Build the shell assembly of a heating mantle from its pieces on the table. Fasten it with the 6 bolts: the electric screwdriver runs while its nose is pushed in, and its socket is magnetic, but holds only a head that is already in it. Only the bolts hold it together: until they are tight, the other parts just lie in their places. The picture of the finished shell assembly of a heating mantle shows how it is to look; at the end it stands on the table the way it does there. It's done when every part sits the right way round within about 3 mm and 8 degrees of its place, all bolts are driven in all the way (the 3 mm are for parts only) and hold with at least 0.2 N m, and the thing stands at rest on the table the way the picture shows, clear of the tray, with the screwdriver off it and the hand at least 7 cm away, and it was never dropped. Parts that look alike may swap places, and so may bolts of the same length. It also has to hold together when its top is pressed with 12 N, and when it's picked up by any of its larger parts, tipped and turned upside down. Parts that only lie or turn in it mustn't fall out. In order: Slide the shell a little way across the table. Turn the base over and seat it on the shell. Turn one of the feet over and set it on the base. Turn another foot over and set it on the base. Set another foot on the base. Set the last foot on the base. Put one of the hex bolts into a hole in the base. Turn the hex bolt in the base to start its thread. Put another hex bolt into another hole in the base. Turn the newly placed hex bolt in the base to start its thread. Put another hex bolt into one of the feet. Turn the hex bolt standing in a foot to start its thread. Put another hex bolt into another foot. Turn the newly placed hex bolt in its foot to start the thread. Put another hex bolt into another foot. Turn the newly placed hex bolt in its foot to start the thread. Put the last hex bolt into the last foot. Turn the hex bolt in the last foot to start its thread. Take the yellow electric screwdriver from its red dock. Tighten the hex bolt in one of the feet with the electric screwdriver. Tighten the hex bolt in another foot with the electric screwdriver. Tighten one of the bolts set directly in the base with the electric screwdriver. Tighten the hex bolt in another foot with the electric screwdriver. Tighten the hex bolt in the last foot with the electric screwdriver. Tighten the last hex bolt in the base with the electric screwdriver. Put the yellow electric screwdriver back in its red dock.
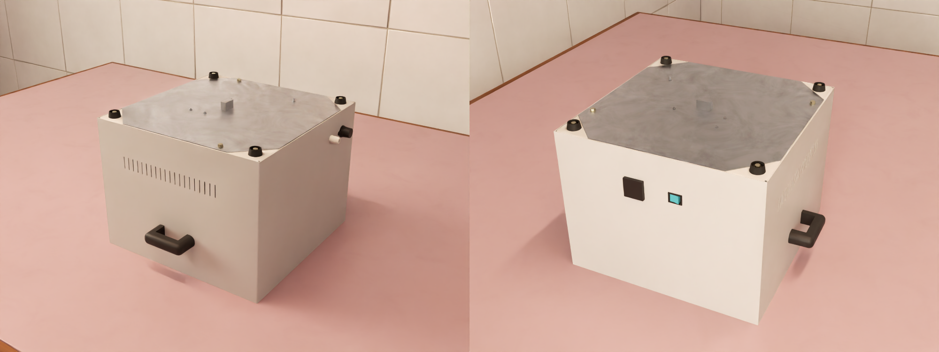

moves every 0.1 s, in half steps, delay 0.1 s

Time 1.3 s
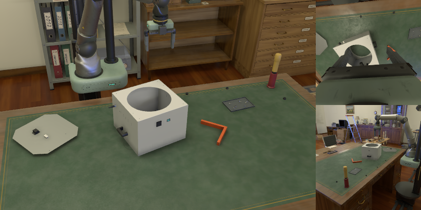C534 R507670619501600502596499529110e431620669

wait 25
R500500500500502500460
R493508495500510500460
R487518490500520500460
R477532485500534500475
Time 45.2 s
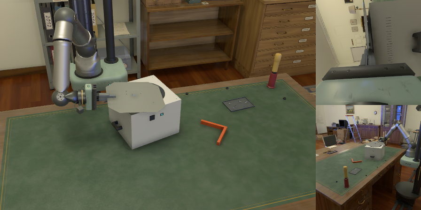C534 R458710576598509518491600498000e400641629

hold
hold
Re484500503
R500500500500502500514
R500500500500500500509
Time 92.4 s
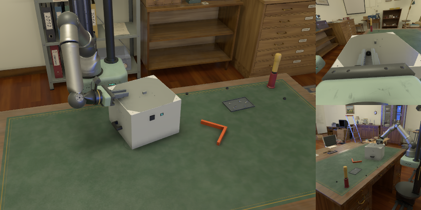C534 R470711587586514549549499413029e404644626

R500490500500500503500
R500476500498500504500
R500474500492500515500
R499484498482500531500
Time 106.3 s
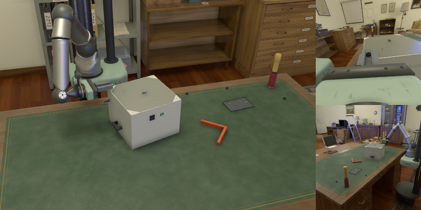C534 R451710600590502544544499410015e397638632

R500506500
hold
hold
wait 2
R500500500500500500515
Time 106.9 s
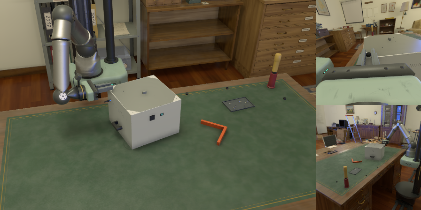C534 R451711600590502544544499410015e397639631

R500500500500500500511
hold
R500490500500500503500
R497478500495500507500
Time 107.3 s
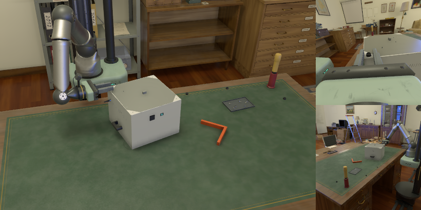C534 R451711600590502544544499410026e397639631

R491476495490500519500
R483480488483500535500
R480484488478500542500
R478484489478500542500
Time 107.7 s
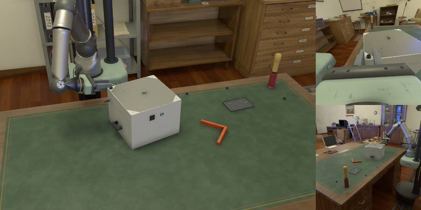C534 R449706599587524542544499410026e399632639

R481486490483500535500
R486490493488500523500
R495496497493500514500
hold
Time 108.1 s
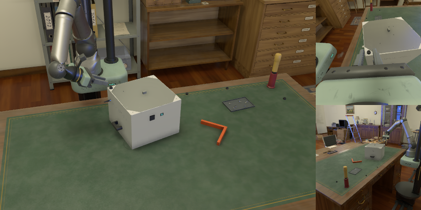C534 R445703597579547538544498410026e403625649

hold
hold
hold
hold
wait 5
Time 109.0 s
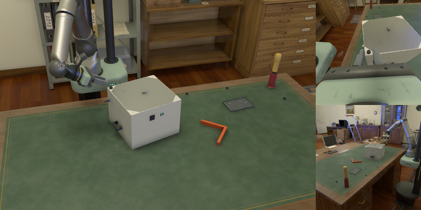C534 R445703597579549538544499410026e403624650

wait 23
R500500500500500503505
R501500502495500509500
R503500503488500520500
R507500505483500535497
R509500505477500545500
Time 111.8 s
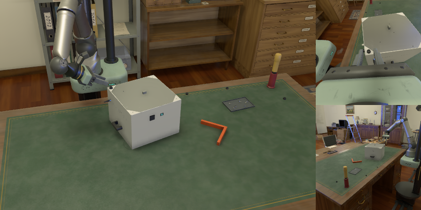C534 R445703597574556536544498410031e404622654

R509498505474500550500
R509498505472500554500
R512498505472500557500
R512498505472500554500
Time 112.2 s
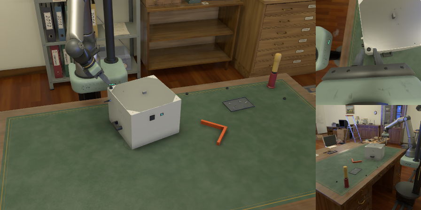C534 R448703599543588520545499411028e411615671

R511498504474500550500
R509498505477500545500
R505496503483500533500
R503496503490500519500
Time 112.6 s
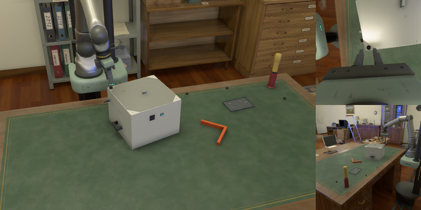C534 R450703600511599505545499411028e413614677

R501500502495500509500
hold
hold
hold
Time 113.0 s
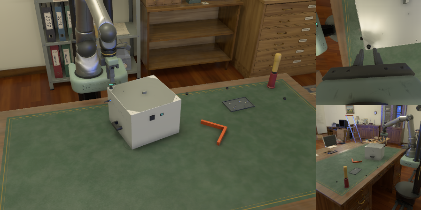C534 R451703600502600499545499411028e414614678

hold
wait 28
R499508498
R499520498
R499532498
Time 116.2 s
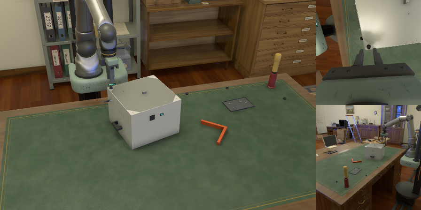C534 R450703600502600500545499411028e414614678

R497540497
R497538497
R500528500
R501514502
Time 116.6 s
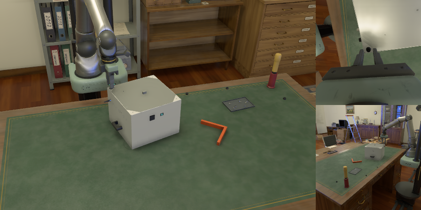C534 R450711600502600500545499411028e415615675

R500504500500500500472
R500500500
hold
hold
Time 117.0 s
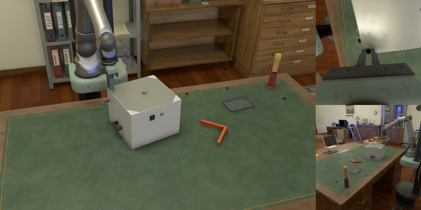C534 R450713600502600500545499411015e416615674

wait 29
R500494500
R499484498
R500474500
R501468502
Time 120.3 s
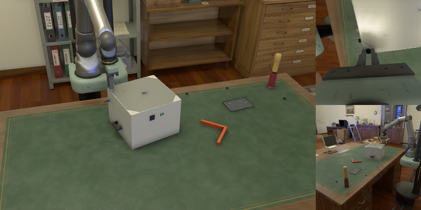C534 R450711600502600500545499411014e415615675

R503468503
R503476503
R501488502
hold
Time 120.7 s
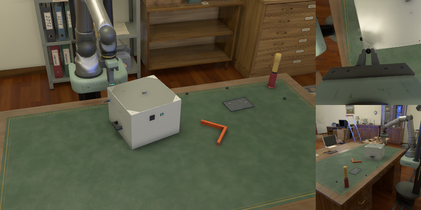C534 R450705600502600500545499411014e414614677

hold
R500500500
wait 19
R500506500
R502520499
R502532499
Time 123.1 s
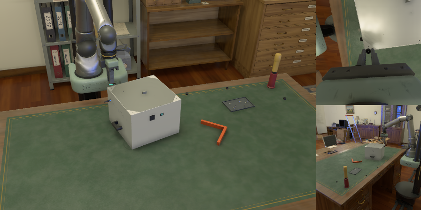C534 R450706600502600500545499411014e414614677

R502534499
R500528500
R500518500
R500508500
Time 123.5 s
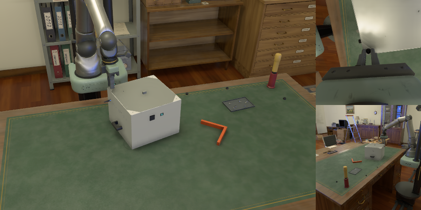C534 R451712600502600500545499411014e415615675

R500502500
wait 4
R500500500500500500514
R500500500500500500511
hold
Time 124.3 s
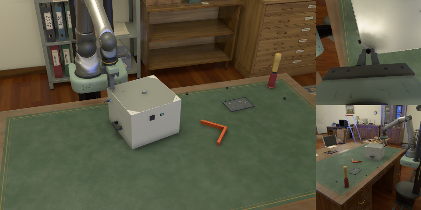C534 R451713600502600500545499411026e416615674

hold
R500498500
R500488500
R500476500
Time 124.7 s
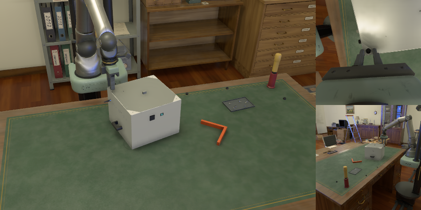C534 R451712600502600500545499411025e416615674

R501462502
R501458502
R500466500
R499478498
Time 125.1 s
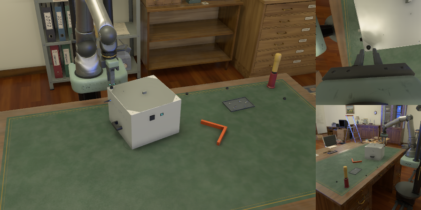C534 R451704600502600499545499411025e414614677

R499488498
hold
hold
hold
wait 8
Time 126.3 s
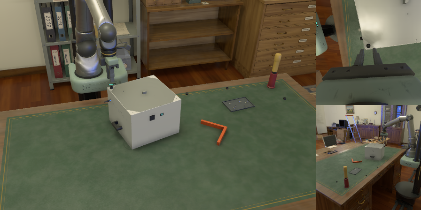C534 R451702600502600500545499411025e414614678

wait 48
R505500503500500500506
R516498510
R531494521
R549490534500500500497
R568488545
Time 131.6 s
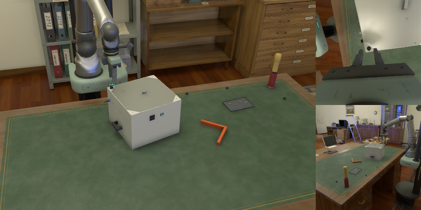C534 R454702602502600500545499411031e414614679

R578488550
R580490553
R580492556
R579498554
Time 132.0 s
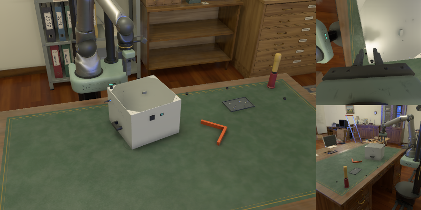C534 R473699615501600499545499411028e417614681

R577506555
R579514557
R579518554
R578524553
